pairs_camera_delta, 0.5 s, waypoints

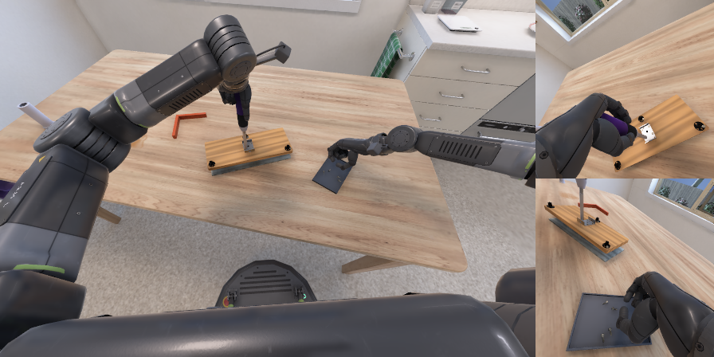R 239 -51 649, -28 63 72, -54 -73 43, 2, tips 17 35 106, 18 59 107, 6 43 74, -10 40 66, -22 39 60. L -67 -192 527, 7 57 82, 30 78 -56, 19, tips 16 -30 123, 23 -60 124, 7 -67 124, -11 -44 56, -22 -42 51. Base. Head -3 53. Camera 556, 0 -53 -85

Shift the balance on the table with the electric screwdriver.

R: position x=+0 y=+0 z=+0 grip=-1 thumb thumb_x=+0 thumb_y=+0 thumb_z=+0 index index_x=+0 index_y=+0 index_z=+0 middle middle_x=+0 middle_y=+0 middle_z=+0 ring ring_x=+0 ring_y=+0 ring_z=-1 little little_x=+0 little_y=+0 little_z=+0 | L: position x=+0 y=-1 z=-1 grip=-14 thumb thumb_x=-2 thumb_y=-19 thumb_z=-7 index index_x=+0 index_y=+1 index_z=+0 middle middle_x=-1 middle_y=+13 middle_z=-6 ring ring_x=+0 ring_y=+0 ring_z=-1 little little_x=+0 little_y=+0 little_z=+0 | base forward=+0 left=+0 turn_left=+0.0
